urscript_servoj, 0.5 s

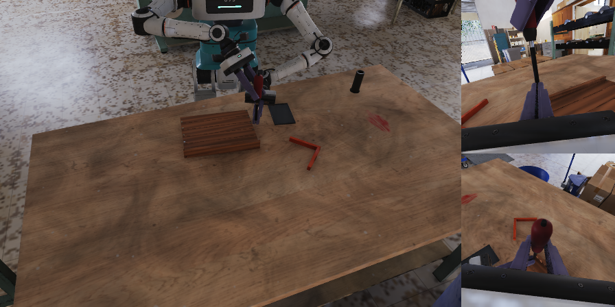R joints 92 22 -90 93 -113 50 -145, 597 69 1001, 52 51 -68, 70 -71 0, 29. L joints 48 36 -92 105 -42 -59 -76, 582 70 867, 96 -26 -12, -26 -96 1, 3. Torso joints 343. Base. Camera 1592 -123 1693, -71 6 -70, 9 100 0
servoj([1.5973, 0.3883, -1.5706, 1.6207, -1.9798, 0.8669, -2.5263]) # right
rq_move(197) # right
servoj([0.8357, 0.6369, -1.6007, 1.8274, -0.7394, -1.0224, -1.3183]) # left
rq_move(250) # left
set_torso([0.343])
set_base([0.000, 0.000, 0.0000])

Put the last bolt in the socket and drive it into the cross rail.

servoj([1.6037, 0.3850, -1.5668, 1.6205, -1.9678, 0.8762, -2.5234]) # right
rq_move(253) # right
servoj([0.8310, 0.6357, -1.6004, 1.8245, -0.7643, -1.0274, -1.3092]) # left
rq_move(243) # left
set_base([0.000, 0.000, 0.0003])
